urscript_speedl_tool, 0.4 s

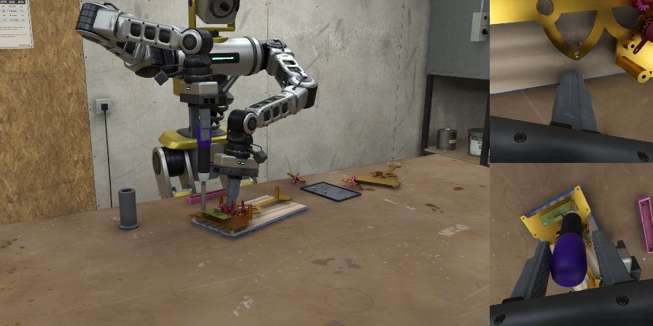R -105 234 1157, 2 100 -6, -51 6 86, 43. L -38 431 1243, -15 98 -15, -87 -20 -46, 0. Base. Camera 450, 0 25 97, 100 1 0

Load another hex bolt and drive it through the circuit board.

speedl(in_tool([-0.002, 0.000, 0.006, 0.00, 0.01, 0.00]), a=5) # right
rq_move(155) # right
speedl(in_tool([0.000, 0.000, 0.000, 0.00, 0.00, 0.00]), a=5) # left
rq_move(255) # left
set_base([0.000, 0.000, 0.000])
